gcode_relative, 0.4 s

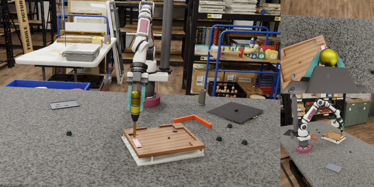R 541 -27 180, 45 -3 -89, -6 -100 0, 37. Camera 1596 27 608, -94 -3 -33, -5 100 4

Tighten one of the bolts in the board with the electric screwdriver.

G91 G1 X4.4 Y-0.1 Z1.9 A0.0 B0.0 C0.0 S0.5
